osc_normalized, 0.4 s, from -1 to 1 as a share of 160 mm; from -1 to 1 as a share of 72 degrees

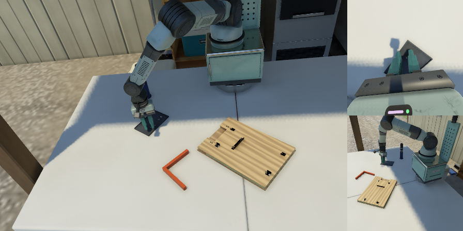R 335 -399 796, 6 6 -100, 24 -97 -4, 20. Camera 1205 -51 1654, -72 -19 -67, -10 98 -16

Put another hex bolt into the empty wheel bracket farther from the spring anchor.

[-0.009, -0.008, -0.066, 0.007, 0.011, -0.050, 0.73]
